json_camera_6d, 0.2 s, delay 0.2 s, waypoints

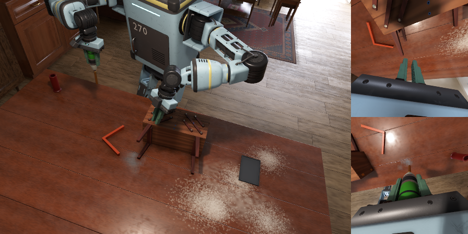R -385 -259 1155, -10 68 73, -95 -28 13, 37. L -82 12 1036, -33 80 50, 68 57 -46, 12. Base. Camera 1019, 9 -68 -73
{"right": {"position": [-0.385, -0.259, 1.155], "rotation": [-0.290, 0.684, -0.669, -0.952, -0.276, 0.131], "gripper": 0.037}, "left": {"position": [-0.082, 0.012, 1.036], "rotation": [0.656, -0.185, 0.732, 0.677, 0.574, -0.461], "gripper": 0.012}, "base": [0.000, 0.000, 0.000]}

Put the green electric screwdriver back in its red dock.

{"right": {"position": [-0.384, -0.259, 1.154], "rotation": [-0.290, 0.683, -0.670, -0.952, -0.276, 0.131], "gripper": 0.000}, "left": {"position": [-0.081, 0.012, 1.036], "rotation": [0.655, -0.184, 0.733, 0.677, 0.575, -0.460], "gripper": 0.012}, "base": [0.014, -0.037, 0.000]}
